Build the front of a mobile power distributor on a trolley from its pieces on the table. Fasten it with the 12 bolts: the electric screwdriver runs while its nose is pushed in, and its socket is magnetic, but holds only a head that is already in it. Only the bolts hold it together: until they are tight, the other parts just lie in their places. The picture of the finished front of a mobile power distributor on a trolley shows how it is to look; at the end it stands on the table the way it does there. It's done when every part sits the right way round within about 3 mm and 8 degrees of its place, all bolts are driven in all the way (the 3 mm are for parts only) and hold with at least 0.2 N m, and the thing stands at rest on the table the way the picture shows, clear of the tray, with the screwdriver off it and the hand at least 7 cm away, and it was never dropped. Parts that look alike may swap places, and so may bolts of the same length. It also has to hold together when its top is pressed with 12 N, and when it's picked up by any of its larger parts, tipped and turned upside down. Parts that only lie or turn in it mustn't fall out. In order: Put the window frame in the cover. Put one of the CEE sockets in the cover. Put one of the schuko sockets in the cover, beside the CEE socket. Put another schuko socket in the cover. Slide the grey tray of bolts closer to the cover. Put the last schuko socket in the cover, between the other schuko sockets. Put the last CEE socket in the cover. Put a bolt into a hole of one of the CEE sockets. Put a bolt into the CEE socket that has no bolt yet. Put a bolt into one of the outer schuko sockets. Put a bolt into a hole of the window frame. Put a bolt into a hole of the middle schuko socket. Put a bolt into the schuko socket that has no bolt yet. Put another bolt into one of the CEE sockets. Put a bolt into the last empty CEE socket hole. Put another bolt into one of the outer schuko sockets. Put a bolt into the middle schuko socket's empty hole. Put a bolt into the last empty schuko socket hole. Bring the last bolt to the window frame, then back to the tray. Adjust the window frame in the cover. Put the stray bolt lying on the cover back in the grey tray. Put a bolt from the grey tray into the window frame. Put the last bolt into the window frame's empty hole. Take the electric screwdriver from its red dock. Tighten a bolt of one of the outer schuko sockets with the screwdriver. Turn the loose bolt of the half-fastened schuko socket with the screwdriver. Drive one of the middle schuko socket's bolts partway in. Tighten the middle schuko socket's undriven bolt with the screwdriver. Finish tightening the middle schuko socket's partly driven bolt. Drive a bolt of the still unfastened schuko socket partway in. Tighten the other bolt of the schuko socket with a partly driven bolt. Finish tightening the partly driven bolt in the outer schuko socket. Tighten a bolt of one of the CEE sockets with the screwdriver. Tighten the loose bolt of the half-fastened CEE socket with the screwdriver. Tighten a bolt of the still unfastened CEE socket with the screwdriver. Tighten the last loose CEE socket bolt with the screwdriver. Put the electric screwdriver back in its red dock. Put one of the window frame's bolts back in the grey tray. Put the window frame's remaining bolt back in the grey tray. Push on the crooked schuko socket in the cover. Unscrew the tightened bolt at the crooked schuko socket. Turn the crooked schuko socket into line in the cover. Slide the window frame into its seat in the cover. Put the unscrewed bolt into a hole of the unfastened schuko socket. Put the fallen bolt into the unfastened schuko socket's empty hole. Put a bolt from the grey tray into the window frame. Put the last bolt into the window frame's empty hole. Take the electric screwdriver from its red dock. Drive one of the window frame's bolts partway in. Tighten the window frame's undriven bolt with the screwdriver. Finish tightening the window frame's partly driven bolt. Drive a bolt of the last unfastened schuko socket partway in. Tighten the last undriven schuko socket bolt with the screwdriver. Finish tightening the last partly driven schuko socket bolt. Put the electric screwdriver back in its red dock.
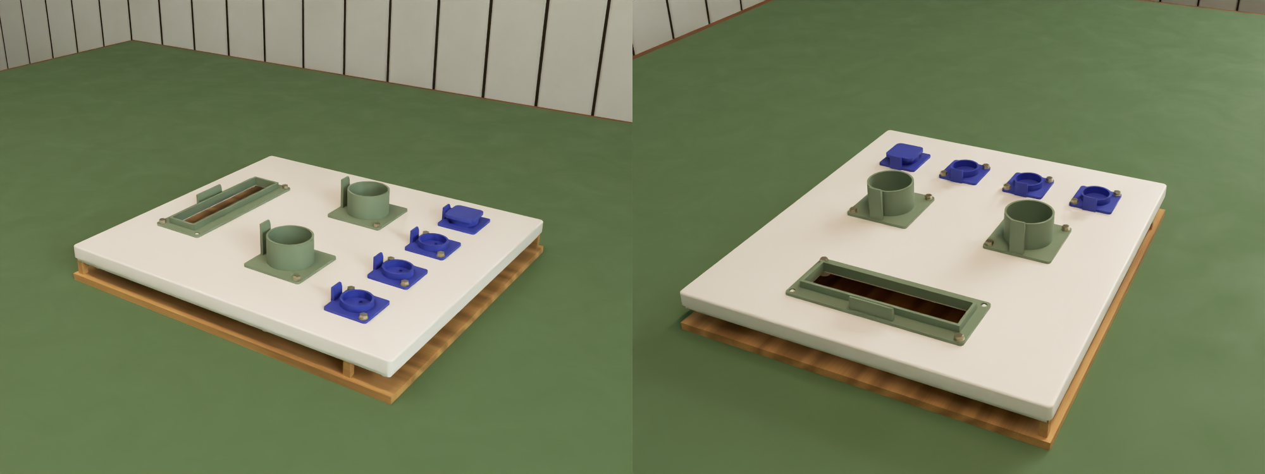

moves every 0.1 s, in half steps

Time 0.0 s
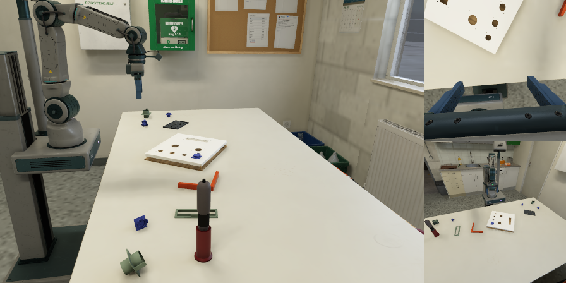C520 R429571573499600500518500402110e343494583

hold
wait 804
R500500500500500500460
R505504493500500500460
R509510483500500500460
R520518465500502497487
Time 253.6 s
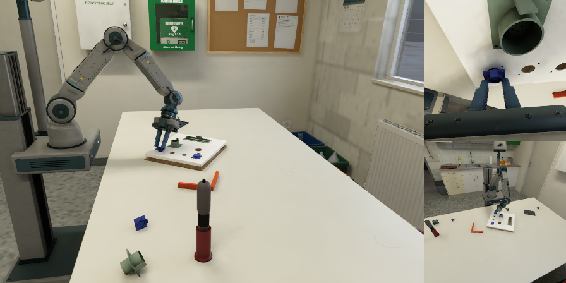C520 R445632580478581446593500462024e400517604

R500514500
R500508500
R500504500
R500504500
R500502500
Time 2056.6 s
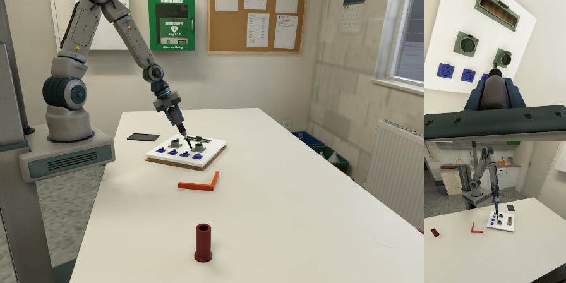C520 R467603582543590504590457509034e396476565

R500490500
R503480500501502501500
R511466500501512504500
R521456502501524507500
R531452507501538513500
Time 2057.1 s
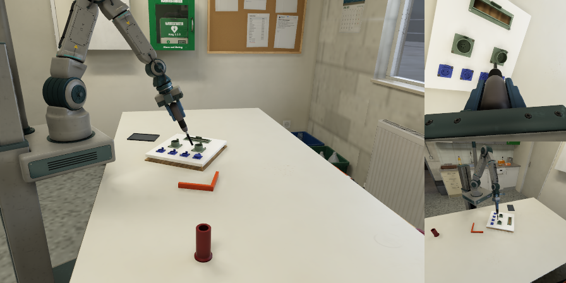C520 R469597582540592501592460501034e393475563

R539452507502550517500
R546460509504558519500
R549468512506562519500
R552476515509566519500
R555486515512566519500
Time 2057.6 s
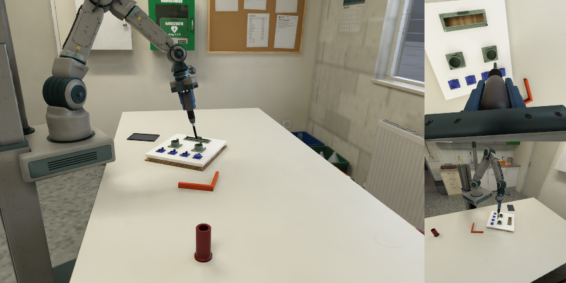C520 R480588584523597490587475458034e399480571

R555498515513566518500e558548539
R553504516515564516500
R547510516515558513500
R542514513514550509500
R531516510511536506500
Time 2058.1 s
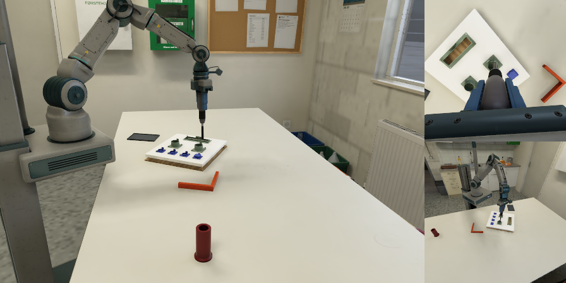C520 R494589589502600496549496413034e414491578

R519512509508524503500
R507506505504512502500
hold
hold
hold
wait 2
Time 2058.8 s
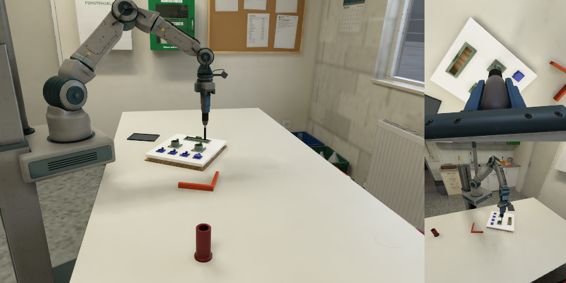C520 R497591590500600500540500408034e417494578

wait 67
R501504499
R503514500
R503526500
R501532499
R500530497
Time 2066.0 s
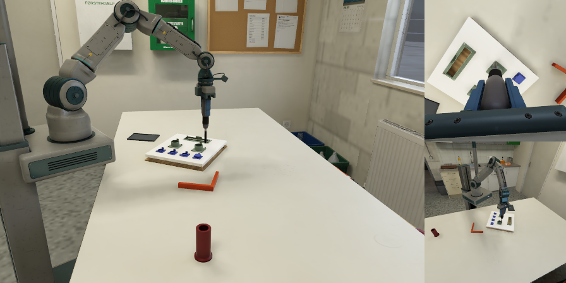C520 R497596590500600500540500408034e419496579

R500518497
R500508500
R500502500
hold
hold
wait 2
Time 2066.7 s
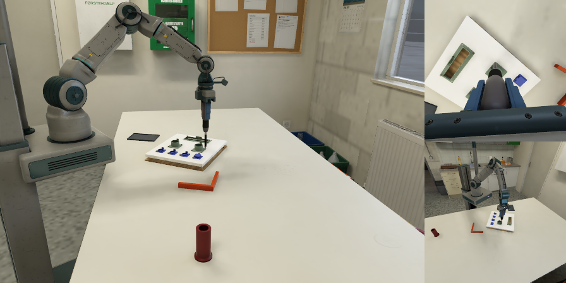C520 R497599590500600500540500408034e420497580

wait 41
R499500499
R500504497
R499506499
R500504500
hold
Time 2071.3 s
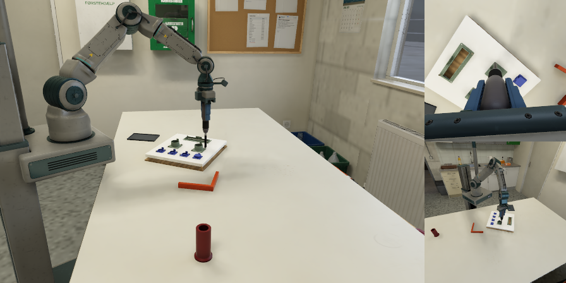C520 R497600589500600500540500408034e421497580

R500504500
hold
hold
hold
hold
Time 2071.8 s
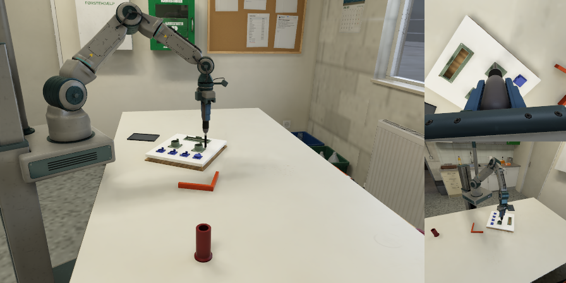C520 R497600589500600500540500408034e421497580

hold
hold
hold
hold
hold
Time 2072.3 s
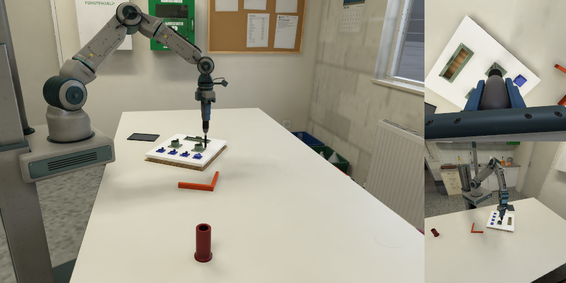C520 R497600589500600500540500408034e421497580

hold
hold
hold
hold
hold
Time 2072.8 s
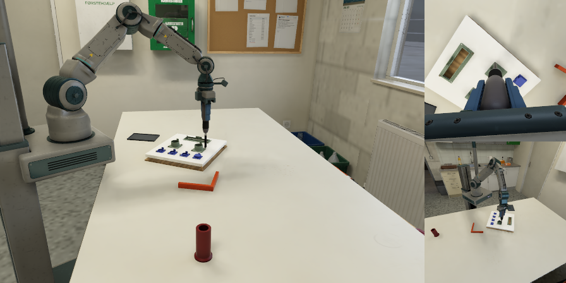C520 R497600589500600500540500408034e421497580

hold
hold
hold
hold
hold
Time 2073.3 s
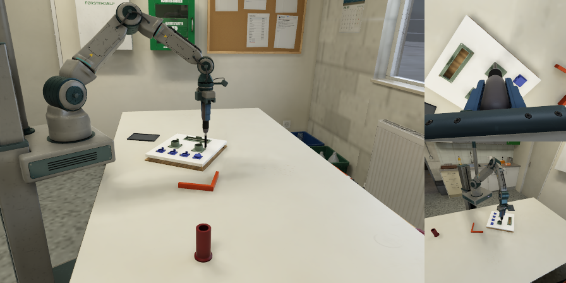C520 R497600589500600500540500408034e421497580

hold
hold
hold
hold
hold
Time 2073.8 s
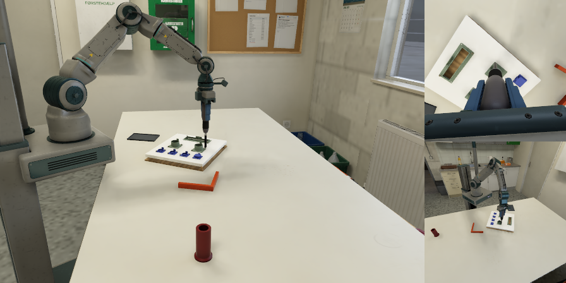C520 R497600589500600500540500408034e421497580

hold
hold
hold
hold
hold
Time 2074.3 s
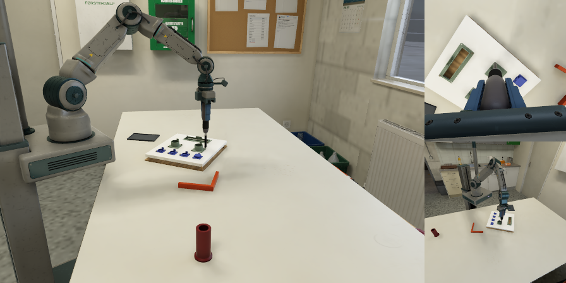C520 R497600589500600500540500408034e421497580

hold
hold
hold
hold
hold
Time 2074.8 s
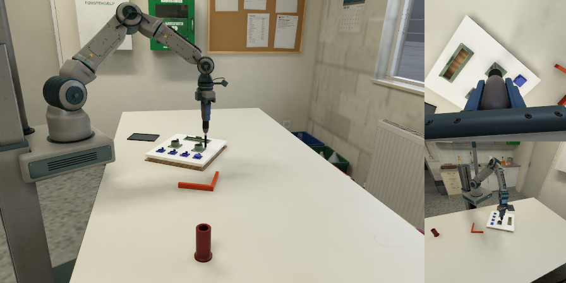C520 R497600589500600500540500408034e421497580

hold
hold
hold
hold
hold
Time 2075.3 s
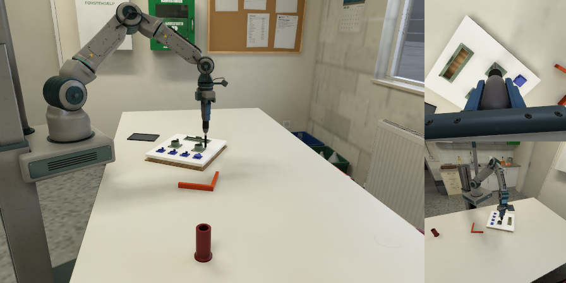C520 R497600589500600500540500408034e421497580

hold
hold
hold
hold
hold
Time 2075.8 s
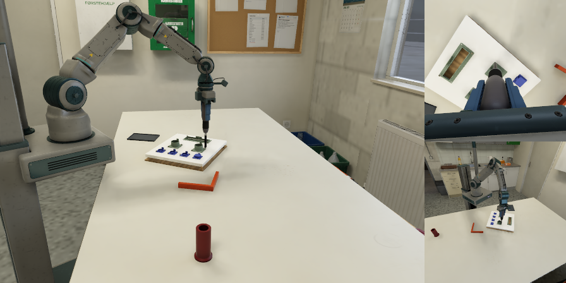C520 R497600589500600500540500408034e421497580

hold
hold
hold
hold
hold
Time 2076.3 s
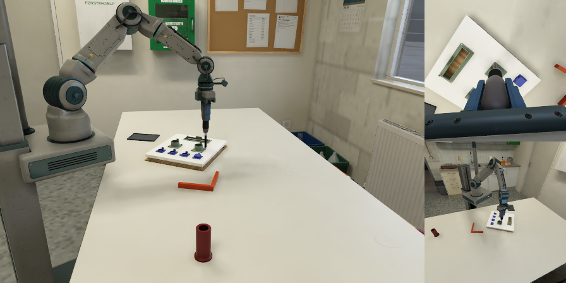C520 R497600589500600500540500408034e421497580

R499506501
R499508501
hold
R499506501
R500504500
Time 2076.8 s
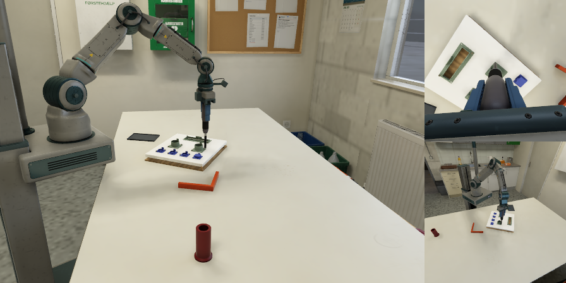C520 R497601589500600500540500408034e421498580

R500500500
R500498500e495502507
hold
hold
hold
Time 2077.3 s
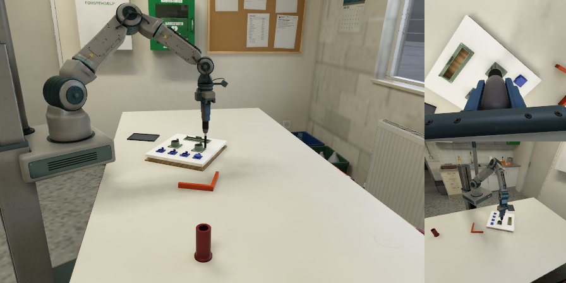C520 R497601590500600500540500408034e420498581

hold
hold
hold
hold
hold
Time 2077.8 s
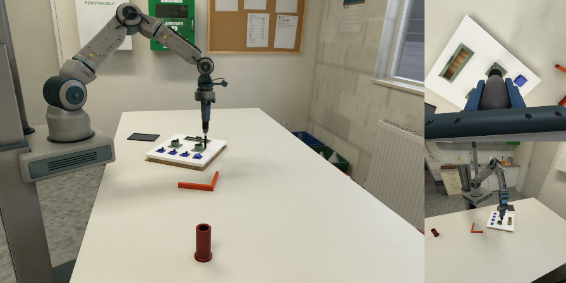C520 R497601589500600500540500408034e420498581

hold
hold
hold
hold
hold
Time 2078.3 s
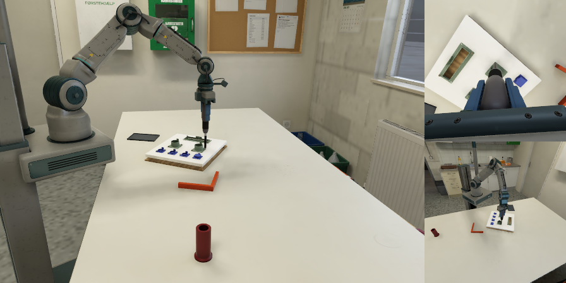C520 R497601589500600500540500408034e420498581

hold
hold
hold
hold
hold
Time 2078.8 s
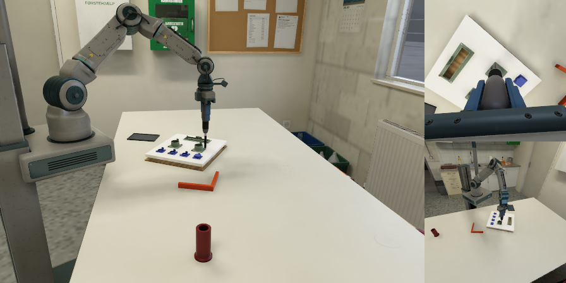C520 R497601589500600500540500408034e420498581

hold
hold
hold
hold
hold
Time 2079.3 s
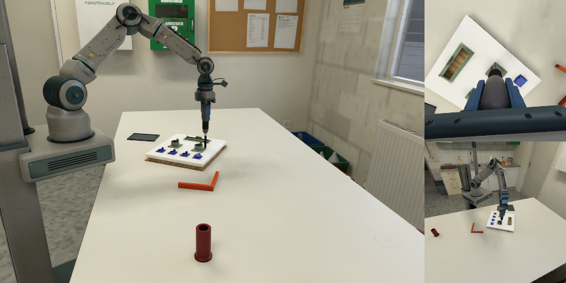C520 R497601589500600500540500408034e420498581

hold
hold
hold
hold
hold
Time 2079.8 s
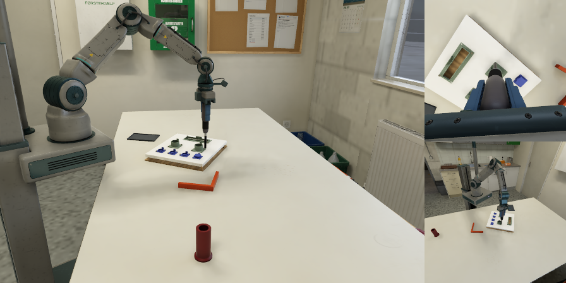C520 R497601589500600500540500408034e420498581

hold
hold
hold
hold
hold
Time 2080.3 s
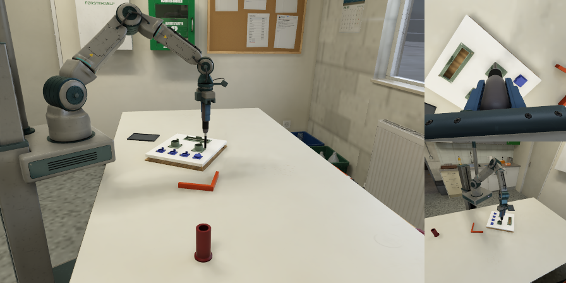C520 R497601589500600500540500408034e420498581

hold
hold
hold
hold
hold
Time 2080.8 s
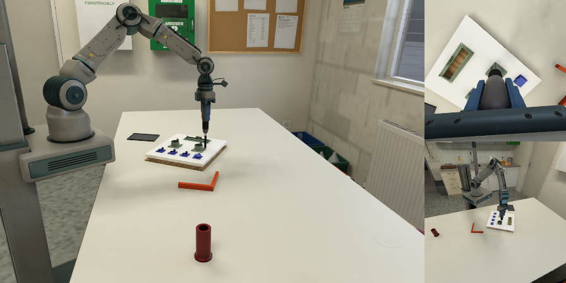C520 R497601589500600500540500408034e420498581

hold
hold
hold
hold
hold
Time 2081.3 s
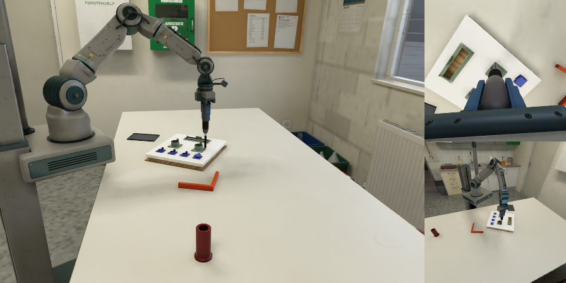C520 R497601589500600500540500408034e420498581

hold
hold
hold
hold
R500504500
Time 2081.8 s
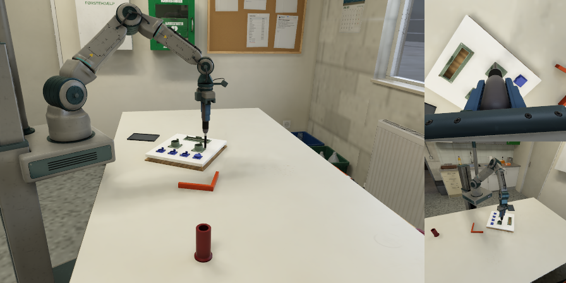C520 R497601589500600500540500408034e420498581

R500508500
hold
R500508500
hold
R500508500
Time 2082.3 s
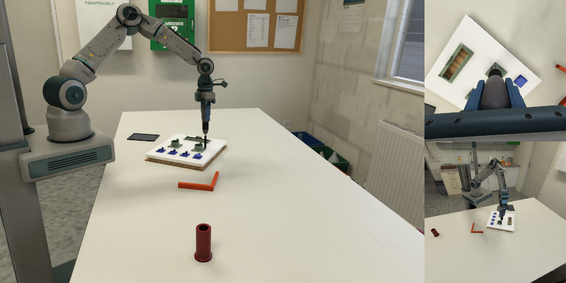C520 R497601589500600500540500408034e421498581

hold
R500508500
R500508500
hold
R500508500
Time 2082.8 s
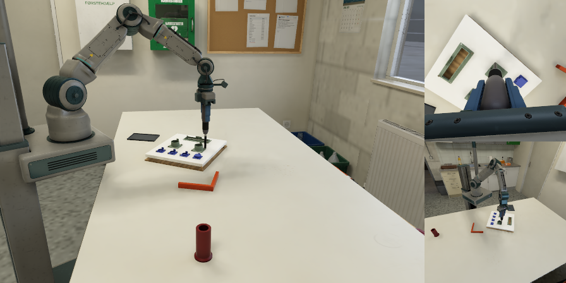C520 R497602589500600500540500408034e421498581

R500510497
hold
hold
hold
R500508500
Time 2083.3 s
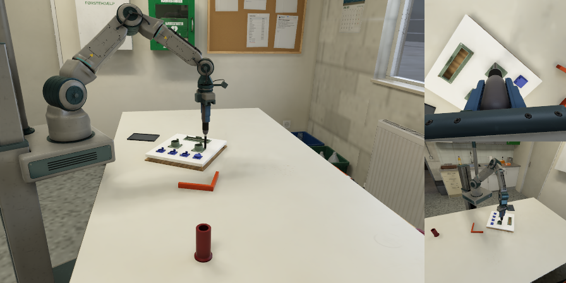C520 R497602589500600500540500408034e421498581

hold
R500510500
hold
hold
hold
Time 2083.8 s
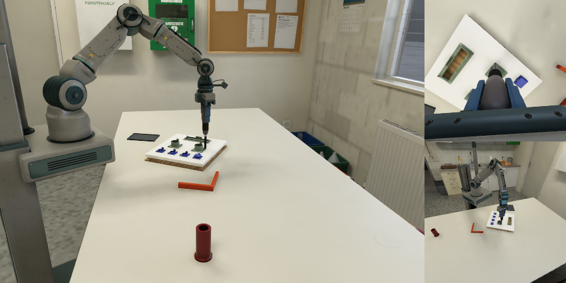C520 R497602589500600500540500408034e421499581

hold
hold
hold
hold
hold
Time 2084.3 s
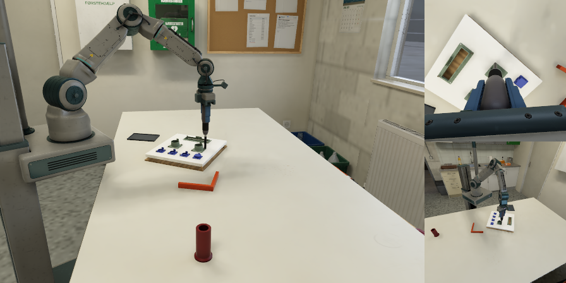C520 R497602589500600500540500408034e421499581

hold
hold
hold
hold
hold
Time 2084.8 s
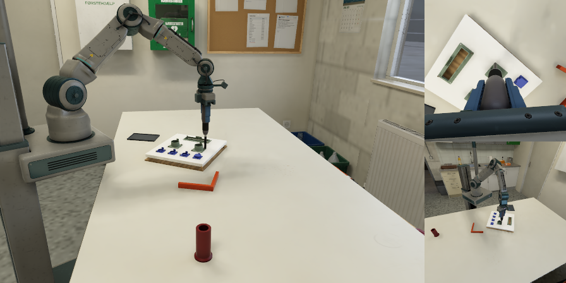C520 R497602589500600500540500408034e421499581

hold
hold
hold
hold
hold
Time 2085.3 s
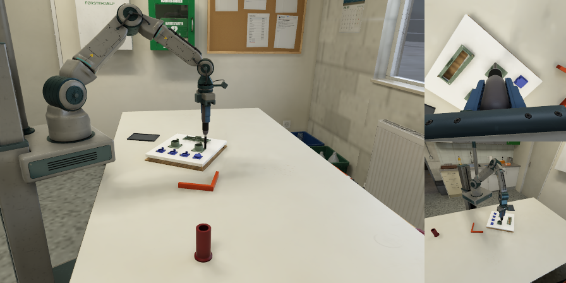C520 R497602589500600500540500408034e421499581

hold
hold
hold
hold
hold
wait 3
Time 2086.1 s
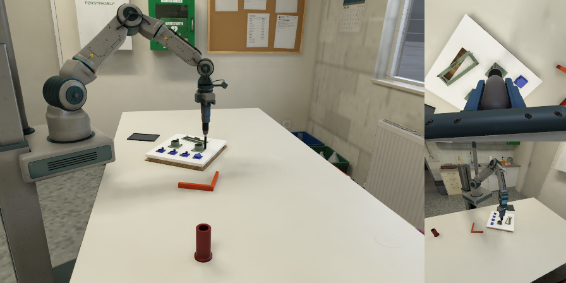C520 R497602589500600500540500408034e421499581

hold
hold
hold
hold
R499500501497500500500
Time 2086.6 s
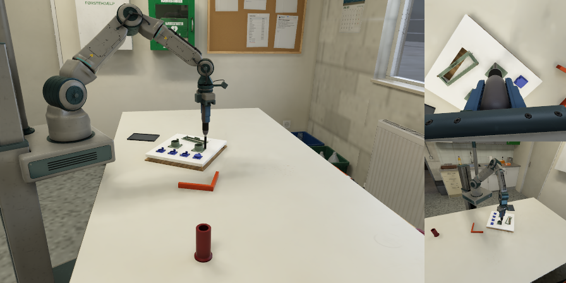C520 R497602589500600500540500408034e421499581

R498496504496500498500
R494496511490500495500
R492500518485500492500
R489500524481500491500
R491502525481500491500
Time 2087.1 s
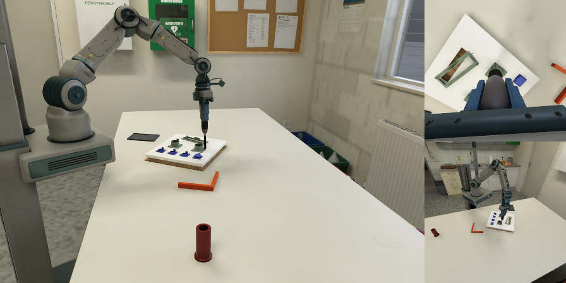C520 R496602592504600491540490409034e416501587

R489502524481500491500
R488504525481500491500
R488506525479500489500
R491506525478500491500
R492506521482500492500
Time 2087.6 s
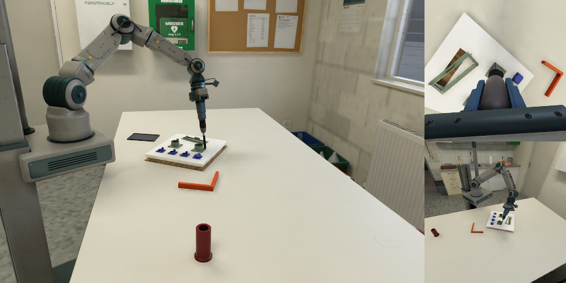C520 R493603599513594470537467413034e407509599

R494506517485500492500
R494504511489500494500
R495500507492500497500
R497494503
R500488500
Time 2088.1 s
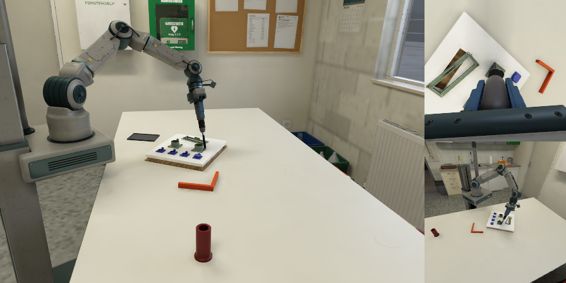C520 R491604602517591461536458417034e403513603

R499488499499500499500
hold
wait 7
R500498500
hold
hold
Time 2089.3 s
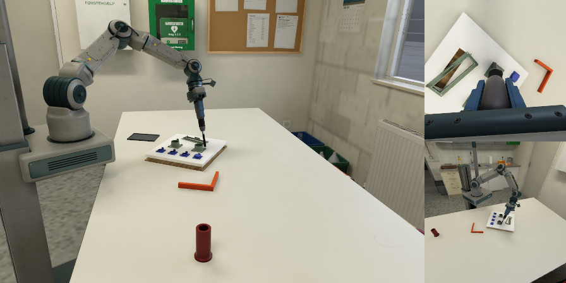C520 R491603602517590461536457417034e403513603

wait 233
R500496500
R499490499
R499484493
R499478479501500501500
R503474462
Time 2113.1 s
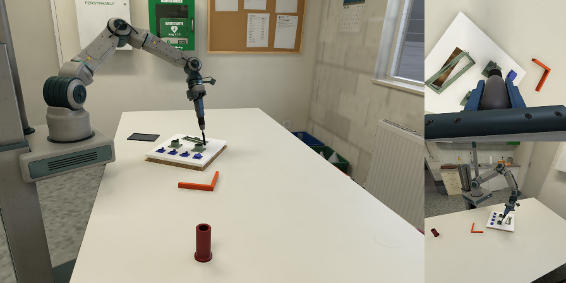C520 R491600600517591462536458417034e403511602

R505474438504500502500e501464475
R506478418506500503500
R505484405506500503500
R505486400506500503500
R506488397506500503500
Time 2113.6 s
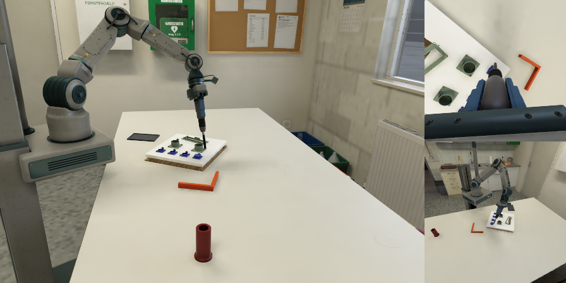C520 R493595577515593466537463415034e405500593

R506488397506500503500
R507490396506500503500e523466451
R507490396506500503500
R506488394506500503500
R504486393507500502500
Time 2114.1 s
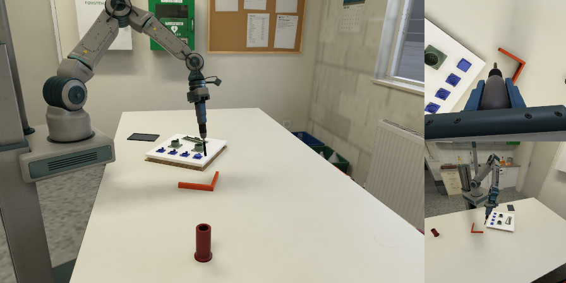C520 R495593553513595471538468413034e412491579

R504488393507500502500
R506492394506500503500
R506494394506500503500
R506490394506500503500e531486442
R504490395506500503500
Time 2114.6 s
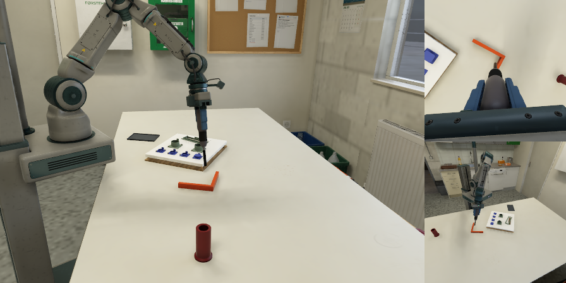C520 R496591522510597477539475411034e420485562

R506488397506500503500
R504488395507500502500
R504486395507500502500
R504488395504500502500
R504490398504500502500
